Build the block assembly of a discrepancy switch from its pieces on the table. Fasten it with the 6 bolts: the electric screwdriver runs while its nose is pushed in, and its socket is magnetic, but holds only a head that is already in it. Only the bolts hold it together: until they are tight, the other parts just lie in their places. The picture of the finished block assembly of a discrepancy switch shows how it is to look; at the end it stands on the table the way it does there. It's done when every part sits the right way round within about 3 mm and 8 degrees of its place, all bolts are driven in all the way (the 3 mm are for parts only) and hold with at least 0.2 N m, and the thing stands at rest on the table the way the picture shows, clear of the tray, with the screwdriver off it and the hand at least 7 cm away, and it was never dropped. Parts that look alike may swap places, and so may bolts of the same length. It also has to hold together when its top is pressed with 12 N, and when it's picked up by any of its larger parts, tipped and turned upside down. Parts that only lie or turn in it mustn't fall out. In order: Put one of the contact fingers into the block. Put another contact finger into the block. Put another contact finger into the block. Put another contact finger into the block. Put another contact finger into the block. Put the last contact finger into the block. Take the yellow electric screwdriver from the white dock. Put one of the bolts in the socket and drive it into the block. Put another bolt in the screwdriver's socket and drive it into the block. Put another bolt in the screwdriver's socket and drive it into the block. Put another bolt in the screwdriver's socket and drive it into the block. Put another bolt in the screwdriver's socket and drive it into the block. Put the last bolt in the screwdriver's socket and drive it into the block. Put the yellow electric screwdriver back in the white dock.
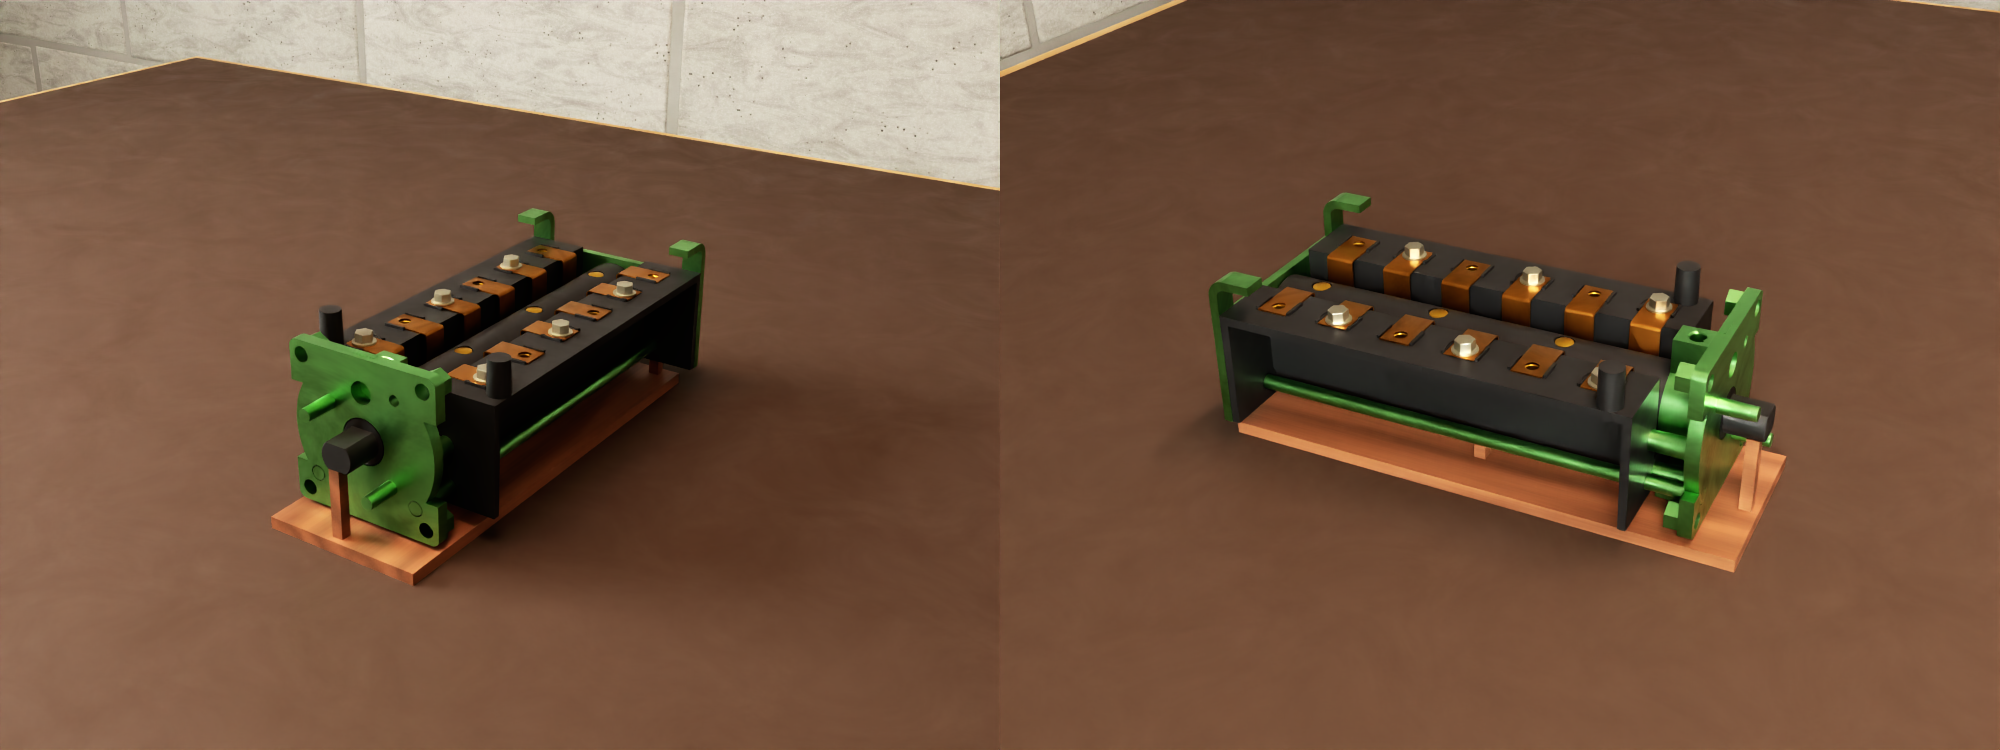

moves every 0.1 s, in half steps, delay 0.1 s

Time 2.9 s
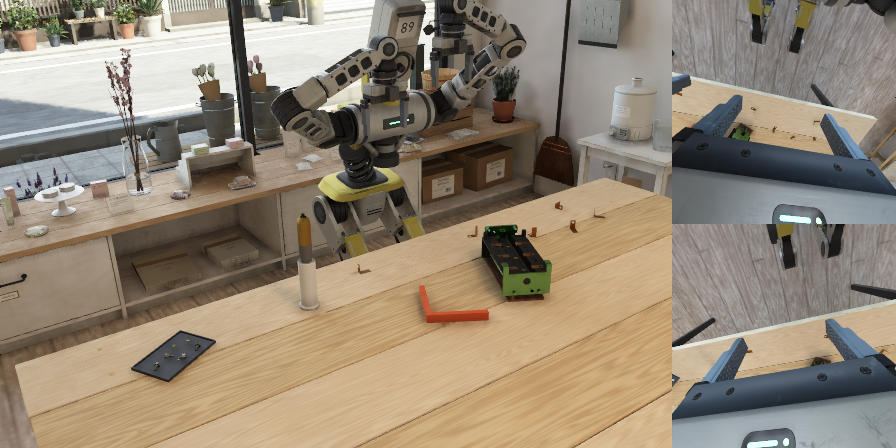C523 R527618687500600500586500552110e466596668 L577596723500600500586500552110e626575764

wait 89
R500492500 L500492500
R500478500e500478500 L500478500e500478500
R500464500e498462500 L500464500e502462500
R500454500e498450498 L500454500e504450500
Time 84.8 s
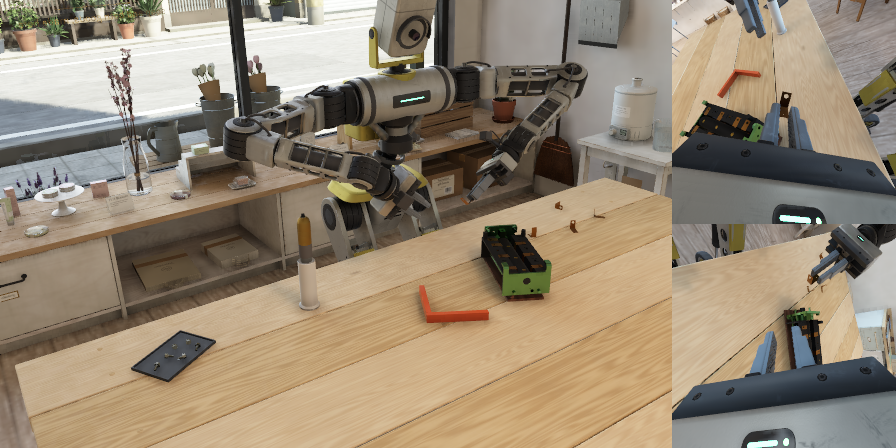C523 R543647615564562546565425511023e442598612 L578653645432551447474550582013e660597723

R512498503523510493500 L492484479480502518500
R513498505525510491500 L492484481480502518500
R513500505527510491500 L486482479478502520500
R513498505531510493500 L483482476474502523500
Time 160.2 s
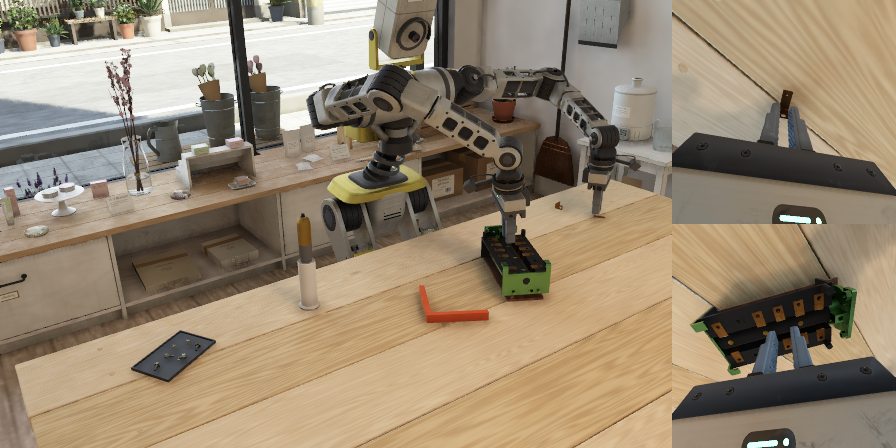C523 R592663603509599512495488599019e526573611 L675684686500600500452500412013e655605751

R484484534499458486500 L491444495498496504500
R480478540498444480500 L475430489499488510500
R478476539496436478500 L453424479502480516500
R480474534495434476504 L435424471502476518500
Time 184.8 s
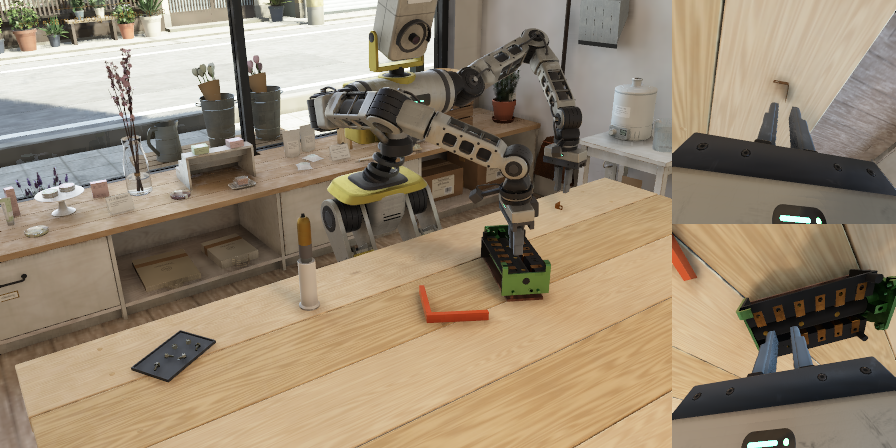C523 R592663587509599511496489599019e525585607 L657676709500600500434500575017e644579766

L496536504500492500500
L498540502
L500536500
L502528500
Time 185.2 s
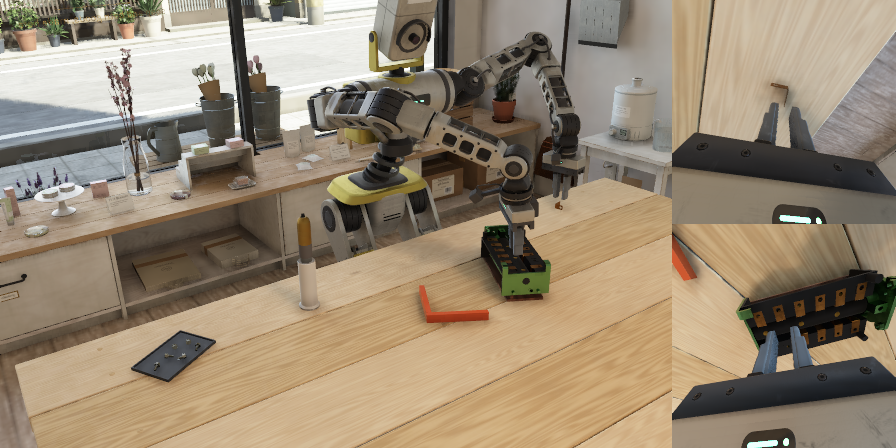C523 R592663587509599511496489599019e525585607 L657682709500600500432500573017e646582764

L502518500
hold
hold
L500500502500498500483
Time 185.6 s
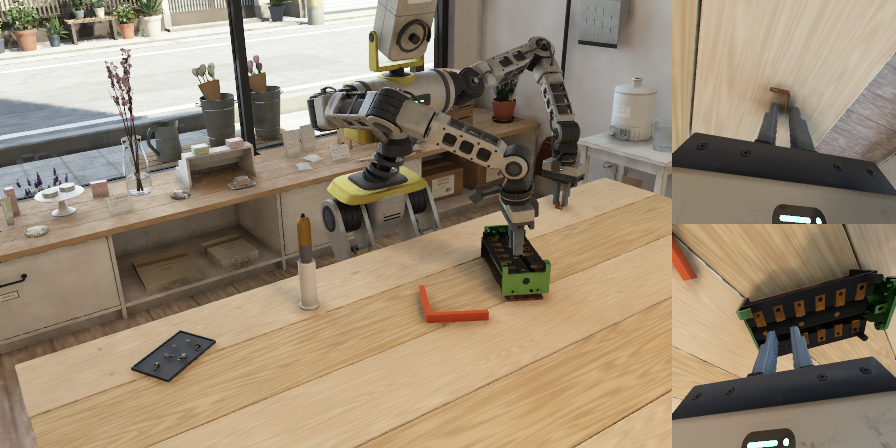C523 R592663587509599511496489599019e525585607 L657687709500600500431500573017e648585763

hold
L500500500
hold
hold
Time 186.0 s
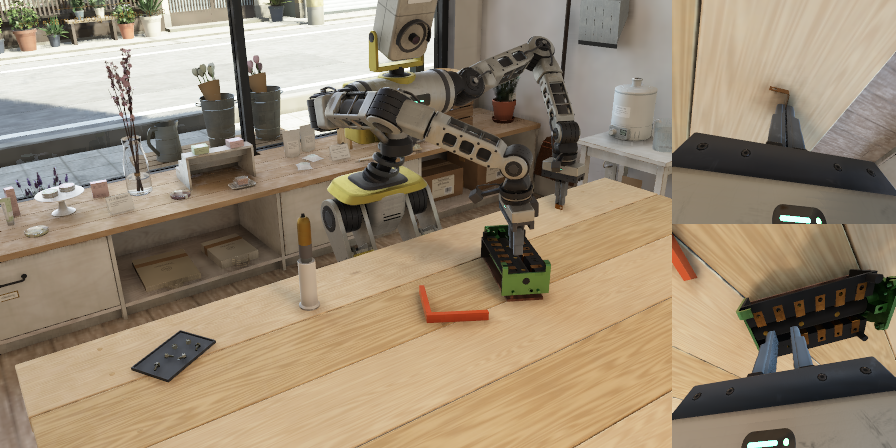C523 R592663587509599511496489599019e525585607 L657687709500600500431500572000e647585763

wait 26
L500498500
L500482500
R498500502 L498460496
R494494515502490496500 L491442491500500504500
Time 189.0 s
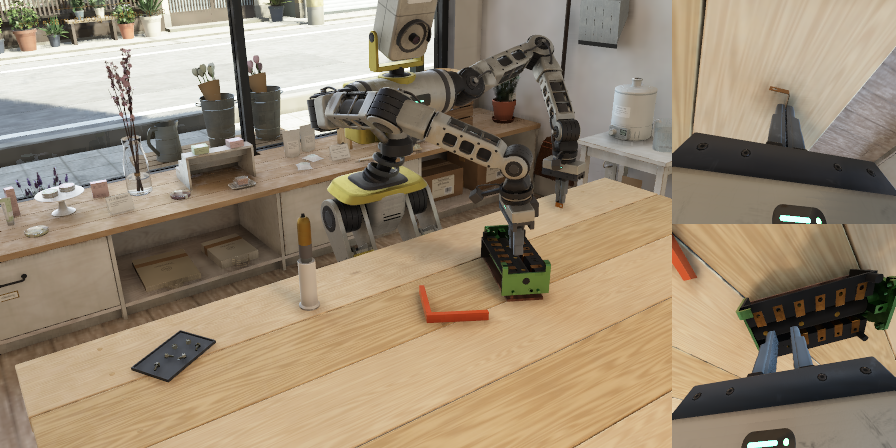C523 R592663587509599511496489599019e525585607 L657684709500600500431500572000e647584763

R487486534505478491500 L482432482499502510500
R479476552510462483500 L466428467498500514500
R473470567516450476500 L451430453498500518500
R473466567515444470500 L439436442500500520500
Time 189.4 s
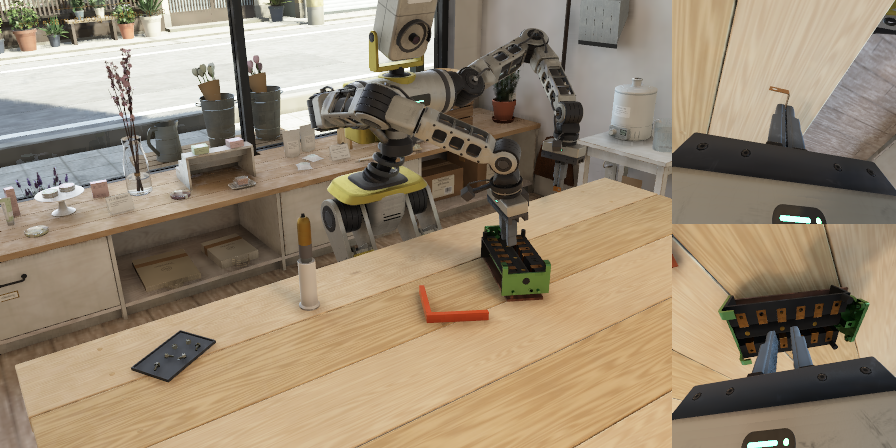C523 R589659596515597519474485595019e518581605 L651669704492600499431495572000e644579766

R475466563513442466505 L437442438500500520500
R474468559512442464500 L435448435498500520500
R476470555510444461500 L430452433498500520500
R477470551508448459497 L432454433498500520500
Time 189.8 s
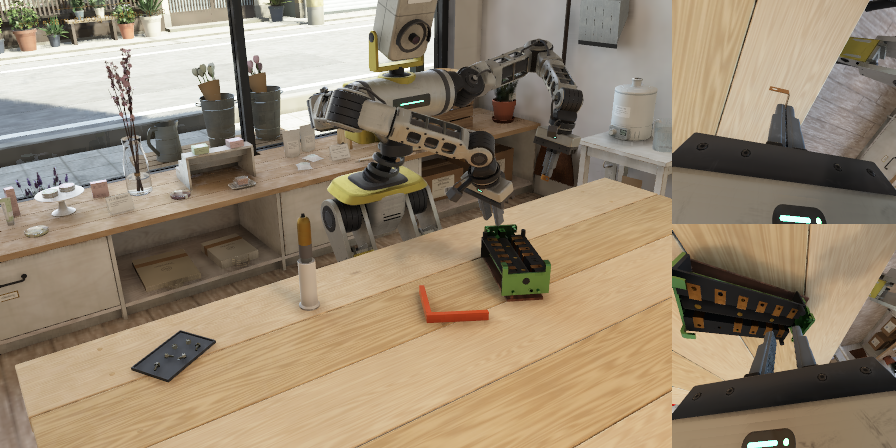C523 R583652610527589536433490574024e502581599 L637657690477597498433486573000e648586763

R477470549507448457500 L437456436498500520500
R479472549505450455500 L435460437498500520500
R479474549503452453500 L429462435500500520500e525580417
R481474548501454450500 L427464435500500520500
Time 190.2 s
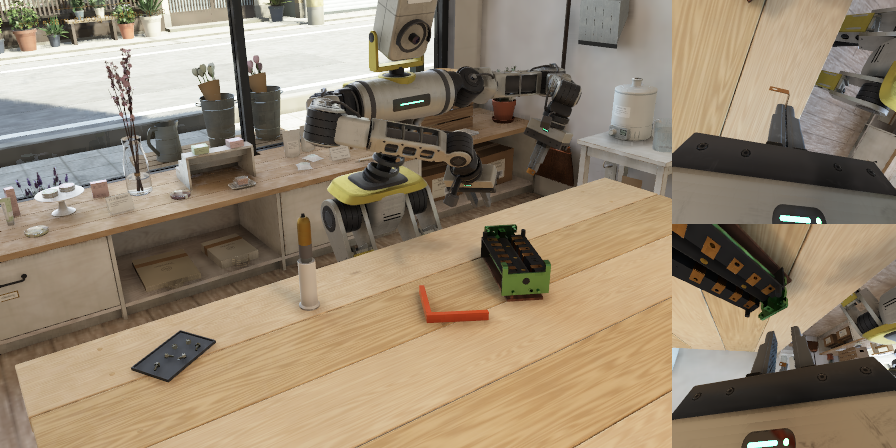C523 R579646620538577552411514543021e489588597 L623647676463593497436476573000e655603750

R483476548500458448500 L427468437498500520500
R487480550500460446500 L423476438498500522500
R492482553498462444500 L421482438498500522500
R500490554496466444500 L421496442498500520500
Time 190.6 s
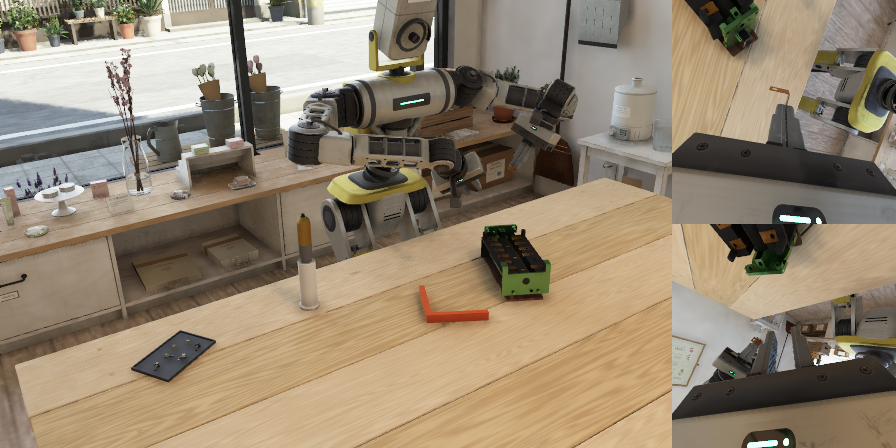C523 R575641631547560565415550515021e479598597 L606641662449586497440467573000e657617730

R506496556496470446500 L422510448498500518500
R518508552496478458500 L436526469498500514500
R525518548497488472500 L453538489
R524518538499494488500 L468538497498500502500
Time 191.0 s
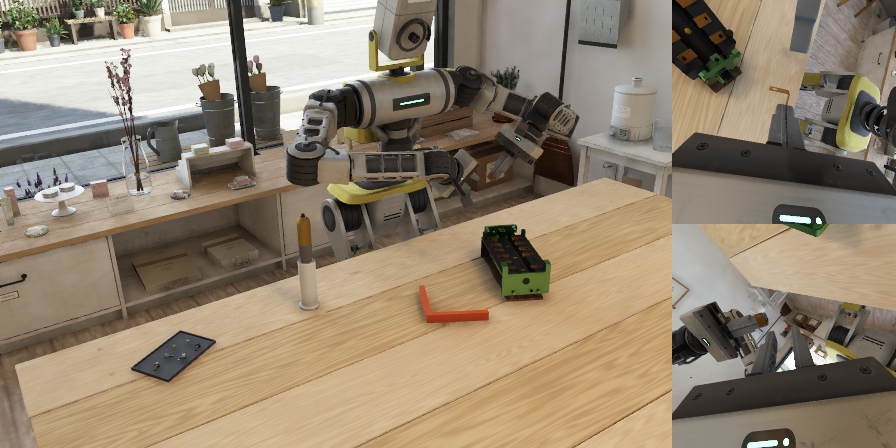C523 R578641643552545573436577497021e477609598 L591644654439579497445461573000e654626716

R517514524500498496500 L477530496
R509508511 L488518497
hold
hold
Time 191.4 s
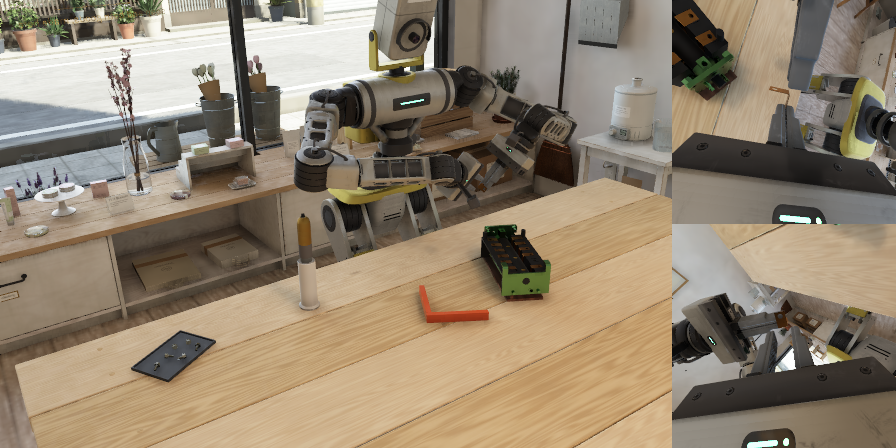C523 R581643647552543573439579496021e481613598 L587649653439579497445461574000e653630715

hold
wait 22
R503504506
R507508513502502498500
R510510515
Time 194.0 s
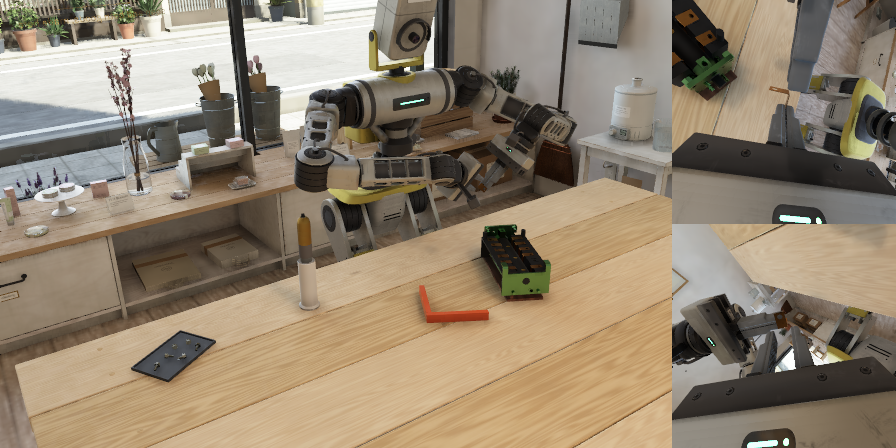C523 R581644648552543573439579497021e481613598 L587649653439579496445461574000e653630715

R507506511
R505502506
hold
R500500500
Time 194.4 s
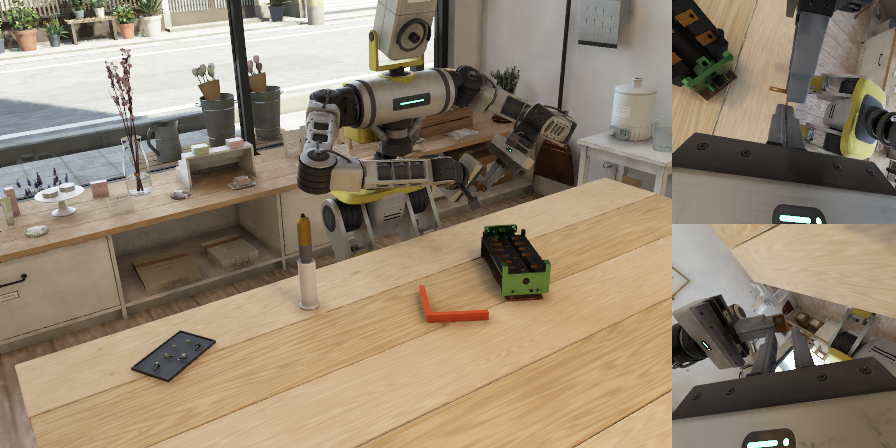C523 R583645650553543573440580498021e483614598 L587649653439579496445461574000e653630715

R500500500
hold
hold
hold
hold
hold
hold
hold
hold
hold
hold
hold
hold
hold
hold
hold
hold
hold
hold
hold
hold
hold
hold
hold
R500500502
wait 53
R498498500500500500479
hold
R500500500
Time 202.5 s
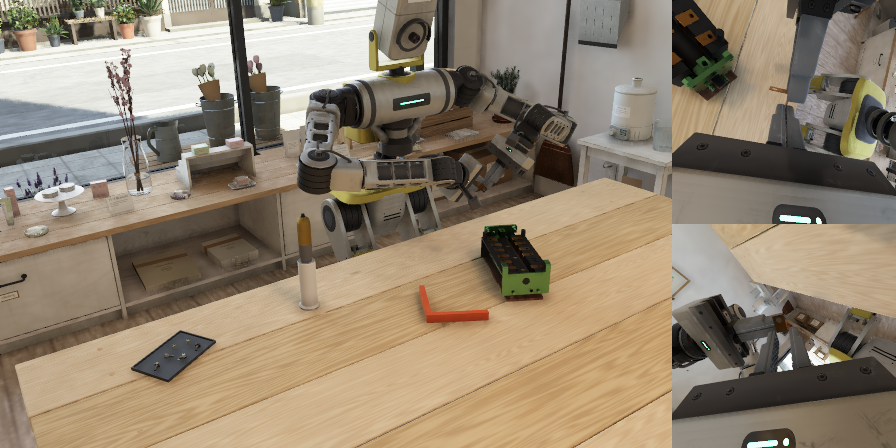C523 R583645651553542573440580498013e483614598 L587649653439579496445461574000e653630715

hold
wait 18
L500500500500500500524
hold
hold
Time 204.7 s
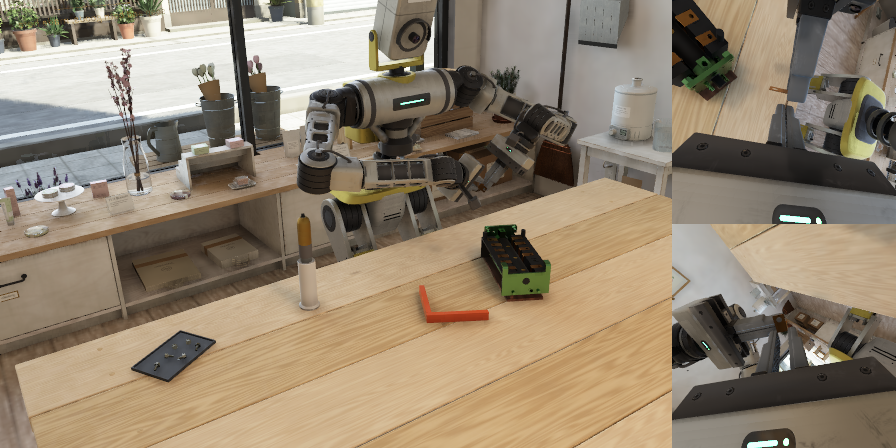C523 R583645651553542573440580498013e483614598 L587649653439579496445461574000e653630715

hold
L506490501
L518474502
R495496492 L528462501504494498504
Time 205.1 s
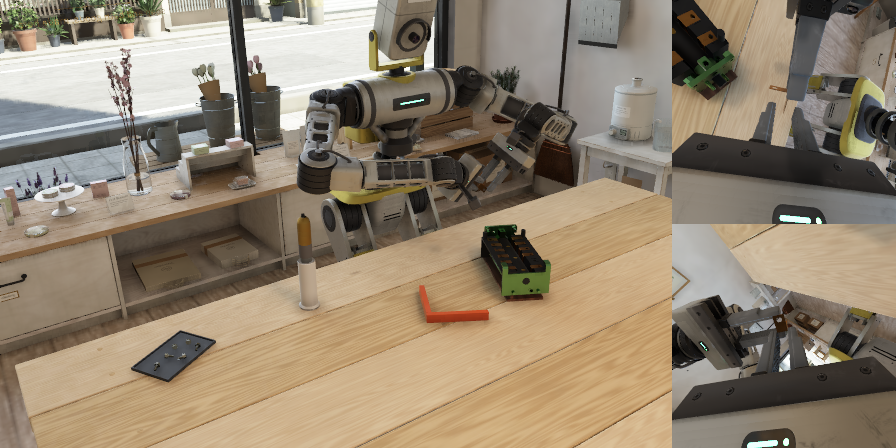C523 R583645651553543573440580497013e483614598 L587649653439579496445461574024e653629715

R484490480 L534460502512484495500
R478484460492496499500 L537460504523470488507
R476482442476490499500 L535460504532456480500
R486484425462482498500 L532464503536446476505
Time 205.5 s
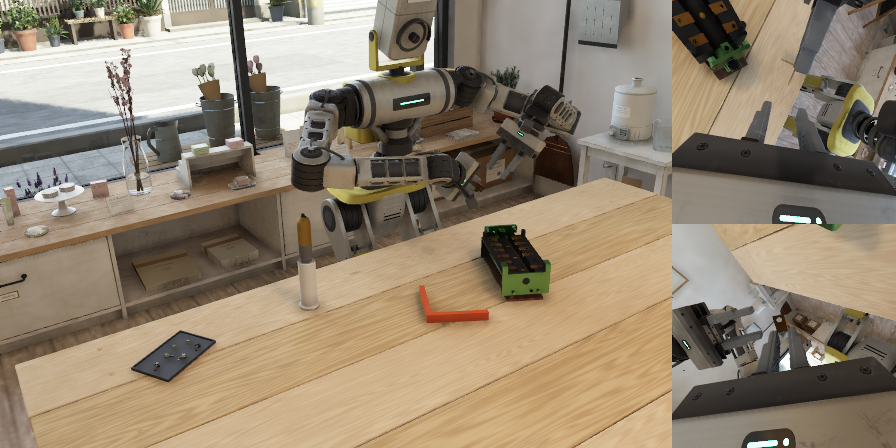C523 R579643644552546572440580492013e479613598 L595639654445584496431457558035e655624715

R503492413451474497500 L528470503534442476500
R518500408447468498500 L527476505530438477504
R526506407445464498500 L527476507527438475500e508458485
R530510408446462500500e578454500 L527476507526436475505e509448487
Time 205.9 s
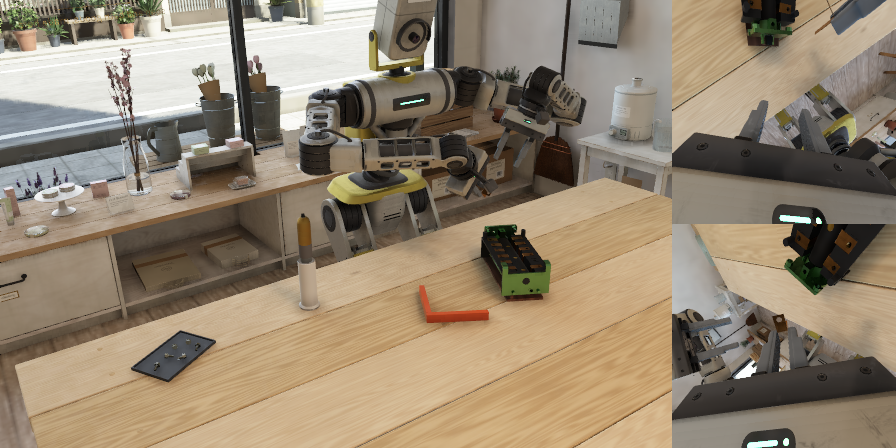C523 R580641625540569561448571453013e485603596 L602633655463593497408463511044e657615711

R537514410446460504500 L527478505522436476500e507440491
R541518411448456506500 L527476505517434474500e506436495
R543524415453454509500 L527472505515434474500e502428500
R544534419455452511500e608486535 L529470507512438477500e500434502
